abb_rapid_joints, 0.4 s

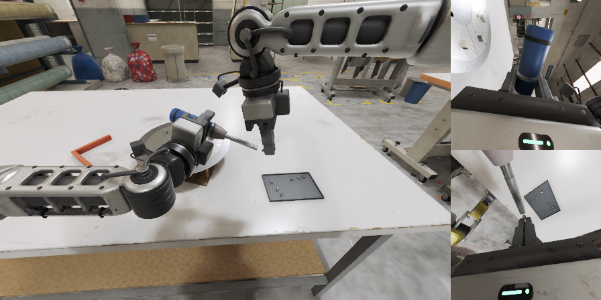R joints 115 24 -103 94 -68 102 -1, 416 -120 172, -10 -25 -96, 93 -38 0, 2. L joints 76 35 -91 129 -15 -72 -14, 491 9 194, 93 -38 -1, -8 -23 97, 34. Torso joints 272. Base. Head -4 38. Camera 126 -6 398, 78 -6 -62, -7 -100 0
T_ROB_R: MoveAbsJ [115.2,24.0,-102.7,93.8,-67.6,102.2,-1.3], vmax, fine, tool0;
T_ROB_R: g_MoveTo 1.7;
T_ROB_L: MoveAbsJ [75.5,34.9,-91.1,128.5,-14.9,-71.6,-14.2], vmax, fine, tool0;
T_ROB_L: g_MoveTo 33.6;
Set_torso [272.3];
Set_base [0.0,0.0,0.0];
Set_head [-4.1,38.1];

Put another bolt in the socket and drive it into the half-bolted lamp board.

T_ROB_R: MoveAbsJ [115.1,23.0,-102.5,92.6,-67.5,102.4,-1.5], vmax, fine, tool0;
T_ROB_R: g_MoveTo 0.0;
T_ROB_L: MoveAbsJ [75.5,34.9,-91.0,128.6,-14.8,-71.7,-14.2], vmax, fine, tool0;
T_ROB_L: g_MoveTo 0.0;
